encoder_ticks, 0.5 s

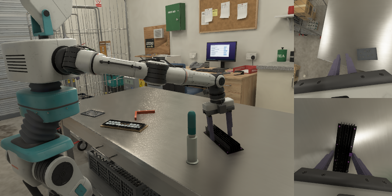R joints 65 66 -75 46 -94 70 -67, 472 -661 31, 9 -8 -99, 72 -68 12, 75. L joints 92 67 -77 116 -105 100 48, 471 368 251, 30 23 -93, 8 -97 -21, 21. Torso joints 349. Base. Camera -490 -983 472, 77 59 -25, 59 -80 -6
2782,2798,1196,2570,977,2849,1286,75,3092,2812,1169,3367,848,3186,2594,21,349,0,0,2048

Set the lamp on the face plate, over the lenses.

2782,2798,1196,2571,976,2848,1287,35,3092,2812,1169,3367,848,3186,2594,21,349,0,0,2048
